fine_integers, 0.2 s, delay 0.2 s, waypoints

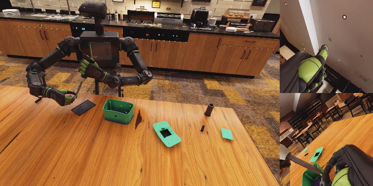R 516 -108 213, -37 89 -28, 92 39 2, 0, tips 19 39 107, 19 51 108, 6 45 63, -10 43 56, -22 42 51. L 437 -68 401, -55 -76 35, -78 32 -53, 0, tips 54 -100 78, 22 -41 76, 5 -36 73, -11 -33 72, -28 -43 77. Base. Camera 1233 146 748, -80 13 -59, 12 99 5
51638,-10753,21309,-10575,-16255,-8241,0,1860,3869,10667,1940,5108,10798,609,4493,6286,-975,4315,5579,-2179,4181,5095,43721,-6781,40100,2227,-13062,13369,0,5444,-9973,7790,2153,-4121,7586,543,-3595,7309,-1067,-3340,7157,-2836,-4340,7709,0,0,0

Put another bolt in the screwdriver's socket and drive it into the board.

51935,-11136,20466,-10605,-16289,-8212,0,1747,4067,10496,1927,4896,10606,613,4395,6743,-975,4215,5879,-2125,3996,5443,43697,-6738,40170,2243,-13100,13358,0,5506,-9982,7785,2155,-4302,7360,539,-3775,6898,-1077,-3443,6859,-2844,-4329,7531,34,41,3
